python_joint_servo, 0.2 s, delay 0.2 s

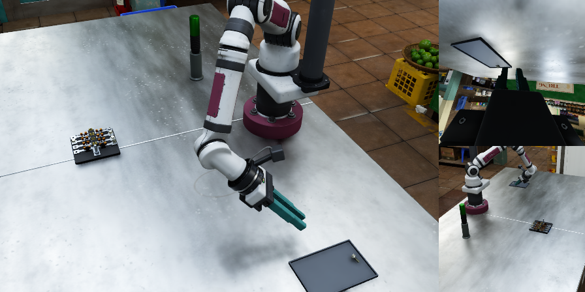R joints -45 54 96 36 72 8, 148 398 56, -64 38 -67, -45 -89 -9, 16. Camera 518 875 728, -29 -72 -63, -93 37 0
arm.servo_j([-0.784, 0.935, 1.670, 0.626, 1.262, 0.139])
arm.gripper.move(0.016)

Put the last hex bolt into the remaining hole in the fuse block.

arm.servo_j([-0.933, 0.930, 1.881, 1.270, 1.061, 0.080])
